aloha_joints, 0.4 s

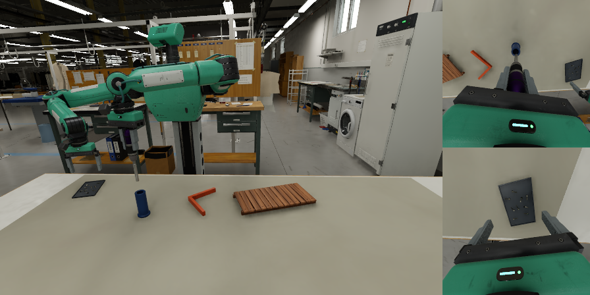R joints 70 68 -88 118 -104 79 38, 472 -345 109, -1 0 -100, 23 -97 0, 110. L joints 100 13 -99 77 101 -85 48, 649 -4 282, 0 0 -100, -26 -97 0, 29. Torso joints 649. Base. Camera 1320 382 515, -94 -10 -33, -9 100 -4
[1.747, 0.224, -1.724, 1.344, 1.764, -1.491, 0.840, 0.27, 1.227, 1.190, -1.536, 2.065, -1.820, 1.387, 0.669, 1.00, 0.649, 0.000, 0.000, 0.000]

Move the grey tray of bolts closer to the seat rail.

[1.748, 0.224, -1.724, 1.345, 1.765, -1.492, 0.840, 0.00, 1.180, 1.183, -1.556, 2.041, -1.866, 1.330, 0.615, 1.00, 0.649, 0.000, 0.000, 0.000]
